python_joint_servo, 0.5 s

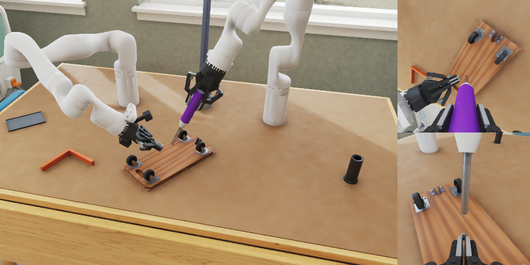R joints -30 79 -74 96 31 51 76, 452 -67 84, -31 68 -67, 91 42 0, 2. L joints -19 13 -51 116 -15 33 161, 400 62 251, 17 -45 -87, 3 89 -46, 35. Camera 1430 303 868, -80 -18 -57, -22 98 0
right.servo_j([-0.530, 1.378, -1.298, 1.677, 0.540, 0.890, 1.334])
right.gripper.move(0.002)
left.servo_j([-0.331, 0.235, -0.884, 2.029, -0.254, 0.582, 2.816])
left.gripper.move(0.035)

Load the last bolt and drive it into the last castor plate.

right.servo_j([-0.536, 1.397, -1.237, 1.791, 0.560, 0.691, 1.284])
right.gripper.move(0.000)
left.servo_j([-0.328, 0.238, -0.882, 2.030, -0.251, 0.578, 2.815])
left.gripper.move(0.025)
